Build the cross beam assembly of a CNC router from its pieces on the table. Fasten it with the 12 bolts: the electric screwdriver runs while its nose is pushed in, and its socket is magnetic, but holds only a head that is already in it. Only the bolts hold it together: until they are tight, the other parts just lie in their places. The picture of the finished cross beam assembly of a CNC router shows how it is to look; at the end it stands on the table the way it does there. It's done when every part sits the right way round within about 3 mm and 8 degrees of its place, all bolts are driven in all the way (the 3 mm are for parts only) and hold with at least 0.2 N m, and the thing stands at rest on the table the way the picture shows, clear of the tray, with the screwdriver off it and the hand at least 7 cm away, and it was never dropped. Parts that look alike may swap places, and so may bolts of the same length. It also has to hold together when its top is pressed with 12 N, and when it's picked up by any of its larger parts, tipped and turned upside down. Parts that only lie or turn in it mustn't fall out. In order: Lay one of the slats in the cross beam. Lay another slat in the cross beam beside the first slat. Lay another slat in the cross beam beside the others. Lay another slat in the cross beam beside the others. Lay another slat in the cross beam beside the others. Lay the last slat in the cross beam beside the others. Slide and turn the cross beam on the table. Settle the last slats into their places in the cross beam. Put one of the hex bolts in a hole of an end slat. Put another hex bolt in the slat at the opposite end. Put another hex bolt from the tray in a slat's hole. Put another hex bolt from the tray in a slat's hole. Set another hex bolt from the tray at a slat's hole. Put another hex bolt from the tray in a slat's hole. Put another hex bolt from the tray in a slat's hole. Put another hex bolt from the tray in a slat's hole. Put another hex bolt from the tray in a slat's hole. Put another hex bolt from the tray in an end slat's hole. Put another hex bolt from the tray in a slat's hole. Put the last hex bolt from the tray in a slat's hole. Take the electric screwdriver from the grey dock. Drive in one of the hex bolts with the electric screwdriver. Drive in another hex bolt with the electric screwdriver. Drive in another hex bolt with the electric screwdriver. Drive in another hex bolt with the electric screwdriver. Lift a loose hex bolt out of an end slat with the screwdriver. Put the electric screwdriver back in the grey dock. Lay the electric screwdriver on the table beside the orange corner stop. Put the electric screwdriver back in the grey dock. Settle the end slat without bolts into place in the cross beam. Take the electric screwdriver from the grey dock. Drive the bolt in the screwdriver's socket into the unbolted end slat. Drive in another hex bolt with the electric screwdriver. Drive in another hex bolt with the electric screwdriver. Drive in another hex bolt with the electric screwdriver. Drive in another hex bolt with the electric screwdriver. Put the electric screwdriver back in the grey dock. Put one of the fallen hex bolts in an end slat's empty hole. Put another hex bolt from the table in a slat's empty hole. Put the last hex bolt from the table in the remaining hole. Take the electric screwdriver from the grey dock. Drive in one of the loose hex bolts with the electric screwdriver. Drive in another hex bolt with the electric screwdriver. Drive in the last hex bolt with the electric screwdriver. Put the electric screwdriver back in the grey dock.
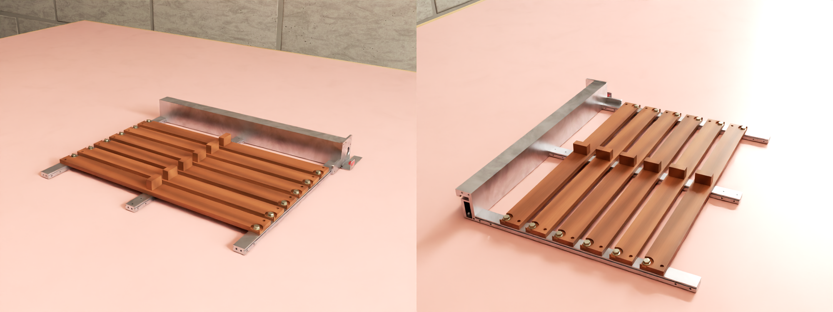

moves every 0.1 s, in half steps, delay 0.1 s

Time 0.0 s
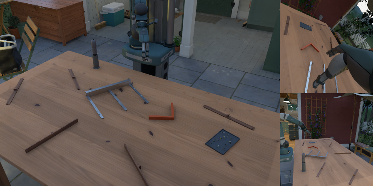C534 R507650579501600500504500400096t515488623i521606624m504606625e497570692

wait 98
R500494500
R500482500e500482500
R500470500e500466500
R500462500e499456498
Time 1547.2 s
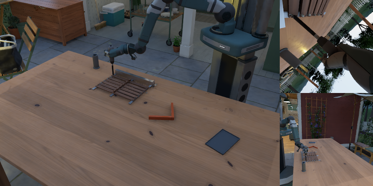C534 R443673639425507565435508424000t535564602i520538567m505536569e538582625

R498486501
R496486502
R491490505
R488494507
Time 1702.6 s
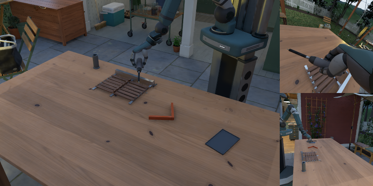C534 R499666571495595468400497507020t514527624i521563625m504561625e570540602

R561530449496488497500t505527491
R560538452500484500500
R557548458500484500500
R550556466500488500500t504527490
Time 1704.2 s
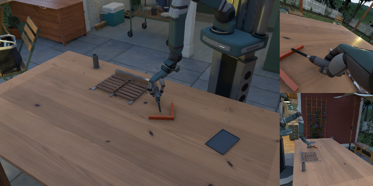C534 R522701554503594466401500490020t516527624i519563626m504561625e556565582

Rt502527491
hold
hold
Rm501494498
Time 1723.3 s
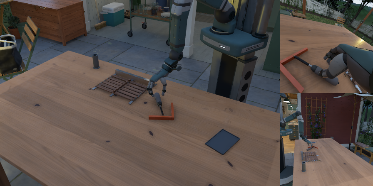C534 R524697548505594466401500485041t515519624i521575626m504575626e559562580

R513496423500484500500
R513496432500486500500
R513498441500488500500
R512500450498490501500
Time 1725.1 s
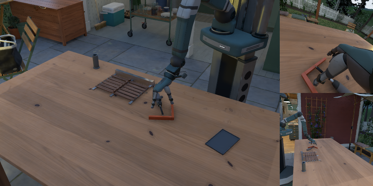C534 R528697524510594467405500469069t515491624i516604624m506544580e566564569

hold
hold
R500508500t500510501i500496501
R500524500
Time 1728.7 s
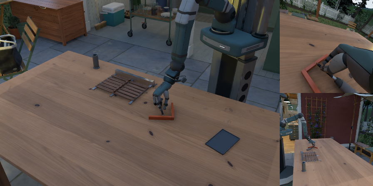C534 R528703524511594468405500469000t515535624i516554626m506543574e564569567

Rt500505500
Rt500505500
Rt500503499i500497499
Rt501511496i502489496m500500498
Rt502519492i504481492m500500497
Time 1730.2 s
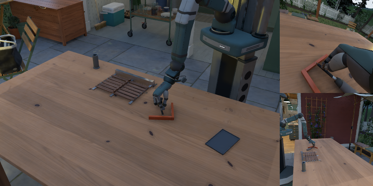C534 R528703524511594468405500469000t514541625i517550625m506543571e564569567

Ri502488495m500500498
Rt503512496i502490496
Rt503516494i503486494
Rt504527488i505474487m500501498
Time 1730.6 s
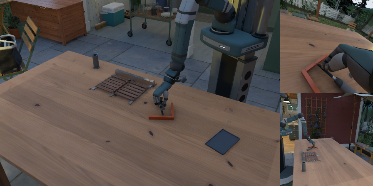C534 R528703524511594468405500469000t514541625i517550625m506543568e564569567

Rt504528487i503473486m500500497
Rm500500497
Rt505506498i500493497m500501498
Rt506495502i498506502m500500503
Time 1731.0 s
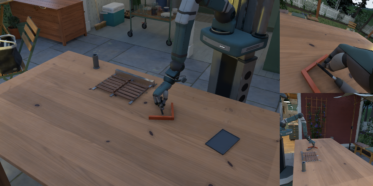C534 R528703524511594468405500469000t508550621i519540622m506544565e564569567

Rm500499506
Rt509520491i503483490m500499504
Rt508495502i499507502m500500502
Rm500500502
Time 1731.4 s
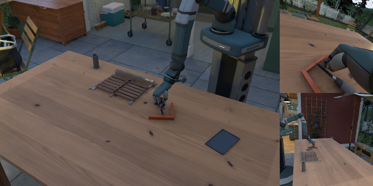C534 R528703524511594468405500469000t508550621i519540621m506544569e564569567

Rt510519491i503485491
Rm500500497
Rm500500497
Rt509517492m500500497
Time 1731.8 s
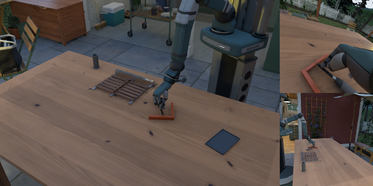C534 R528703524511594468405500469000t509552620i519538620m506544569e564569567

Rm500500497
hold
Rm500500497
Rm500500497
hold
Rm500500497
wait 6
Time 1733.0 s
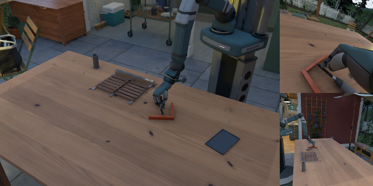C534 R528703524511594468405500469000t509552620i519538620m506545564e564569567

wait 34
R498500496501498502500t508515493i502489494
R493498483506490503500t508503498i500501500m500500502
R490498469513480507500t505484503i497519504m500499507
R488498465515476508500t503476504i496530505m500498509
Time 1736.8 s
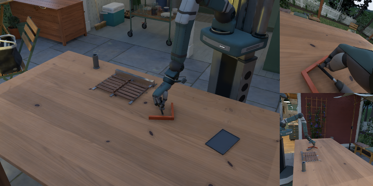C534 R527703522511595471407499464000t509551620i519539621m506545565e564569567

R488498465516474509500t504478504i497526505m500499508
R487496464516474509500t505479504i497522504
R488498465515476508500t504490502i499508501
R490504473509486504500t503495501
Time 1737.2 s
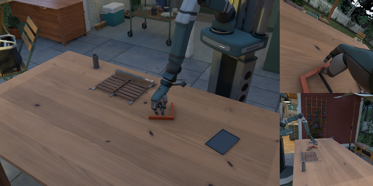C534 R524703515509599485416499446012t513528624i516566625m506544574e565570565

R494508480503494501500
R497506490500498500500
R501502497i500501500
hold
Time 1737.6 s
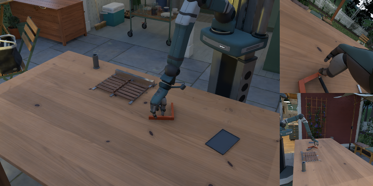C534 R523704511508599489418500442017t515524625i515568626m506544574e566572563

hold
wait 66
Rt500503500i500497500
R501498511495508498500t500504499i500496499
R505496522486520496500t501509498i501491498m500500498
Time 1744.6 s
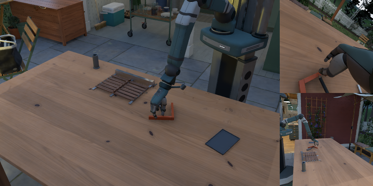C534 R523704512508599488418500443015t515526625i516568626m506544574e566572563

R509496529482526492500t501514496i502486496m500500497
R509496529479528491500t501514496i502487496m500500497
R509498529479530491500m500500497
R509498529479530491500t500503500i500498500m500500497
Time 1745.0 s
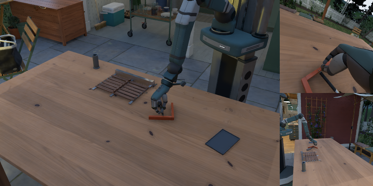C534 R525703517510595472408498461000t516540621i518553622m506544571e565571565

R509498529477528492500t499489504i498511504m500499500
R509498534477528492500m500500502
R509510529486520494500i498509502m500501503
R507528521494508497500m500500502
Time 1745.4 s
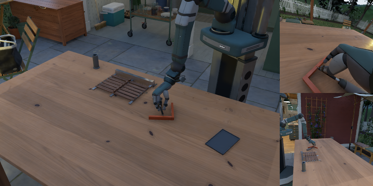C534 R527703524508588454402499482008t515531624i516563625m506544571e563571567

R504534512m500500502
R502528504500500500500m500500502
R501516502m500500502
hold
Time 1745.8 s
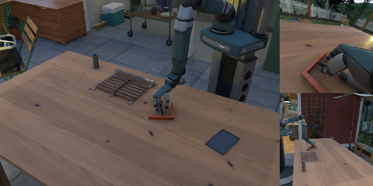C534 R528708525508588453402500483010t516530624i515565625m506544573e561576566

R500502500
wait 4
Rt500502500
Rt499505500i500496500
hold
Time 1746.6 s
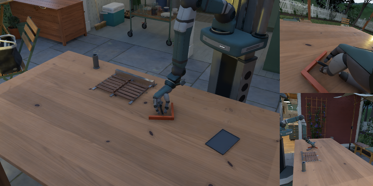C534 R528709525508588454402500483009t516530624i515565625m506544574e561577566

Rt500505500i500496500
Rt500505500i500496500
Rt500505500i500496500
Rt500505500i500496500
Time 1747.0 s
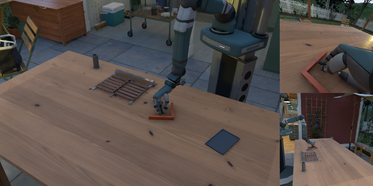C534 R528709525508588454402500483001t515535625i516560625m506544574e561577566

Rt500504499i500497499
Rt501509496i501491497m500500497
Rt502515494i503486494
Rt502515494i503486494m500500497
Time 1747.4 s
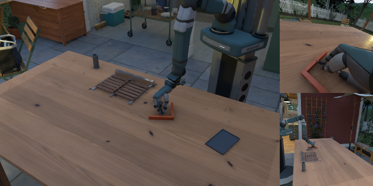C534 R528709525508588454402500483000t515538624i516558625m506544573e561577566

Rt501515494i502485494m500500497
Ri502486495m500500497
Rm500500497
Rt501515495m500500497
Rm500500497
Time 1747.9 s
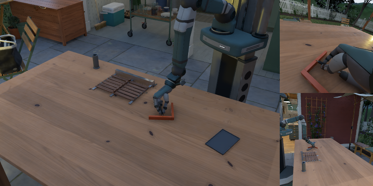C534 R528709525508588453402500483000t516539624i516558625m506544568e561577566

Rm500500497
Rm500500497
Rm500500497
Rm500501498
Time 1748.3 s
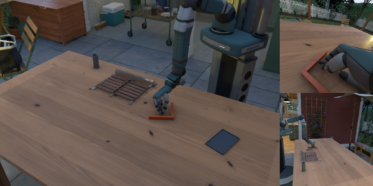C534 R528709525508588453402500483000t516538624i517558625m506544565e561577566

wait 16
R500502500
hold
R499504498
hold
hold
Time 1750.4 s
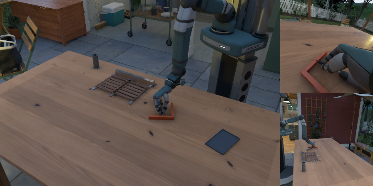C534 R528709525508588453402500483000t516538624i517558625m506545563e560577566

hold
hold
hold
Rt502515495
hold
hold
Ri502485494
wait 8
R499506498
hold
Rt501515494i502486495
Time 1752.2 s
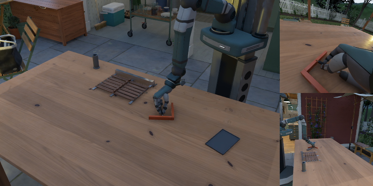C534 R528709525508588453402500483000t516538624i516558625m506545563e560577566

hold
hold
hold
Rt500514495
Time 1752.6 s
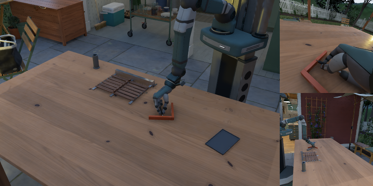C534 R528709525508588453402500483000t517539624i516558625m506545563e560577566

hold
hold
hold
hold
hold
hold
hold
hold
Ri502485494
hold
hold
hold
hold
hold
hold
hold
Rt499515495
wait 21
R500504500
hold
hold
R500506500
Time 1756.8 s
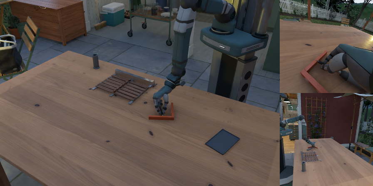C534 R528709525508588453402500483000t516538624i516557625m506545563e560578566

hold
hold
Rt502511496i502491497
hold
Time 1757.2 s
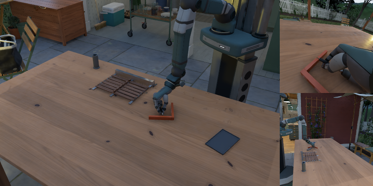C534 R528710525508588454402500483000t514543623i517553623m506545563e560578565

hold
Ri501490496
Rt502511496
hold
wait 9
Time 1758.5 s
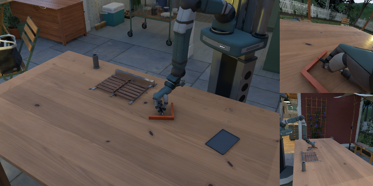C534 R528710525508588454402500483000t515543623i517553624m506545563e560578565

hold
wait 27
R501502502
R501506502
R500508500t502510496
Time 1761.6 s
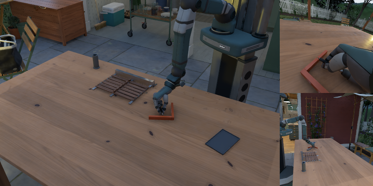C534 R528711525508588454402500483000t515543623i517553624m506545563e560578565

R500506500t501501499i500498500m500498504
R500502500t500494501i499505501m500499503
Rt500492501i499506501m500499507
Rm500501505
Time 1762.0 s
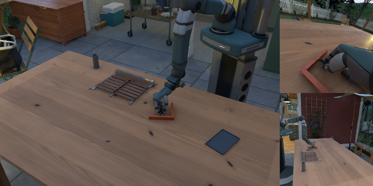C534 R528712525508588454402500483000t515541623i516554624m507544566e560580565

hold
Rt500497500i500502500m500500502
Rt500497500m500500502
Rt500497500
Rt500497500i499503500m500500502
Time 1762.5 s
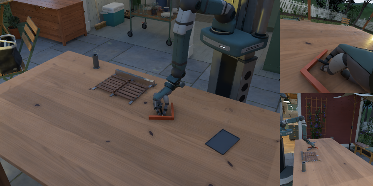C534 R528712525508588453402500483003t515534624i516560625m507544572e560580565

hold
R500496500t500497500i499503500
R500488500i499503500
R501480502i500502500
R501476502t501498500i500502500
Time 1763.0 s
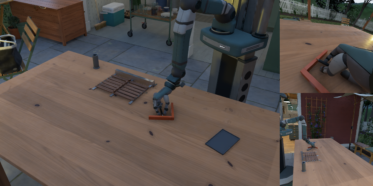C534 R528711525508588453402500483008t515530624i515563625m507544574e560579565

R499470498t500498500
R499466498
R499474498
hold
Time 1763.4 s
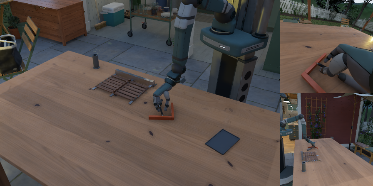C534 R528704525508588453402500483011t515528624i515565625m507544574e562573567

hold
hold
hold
hold
R500498500
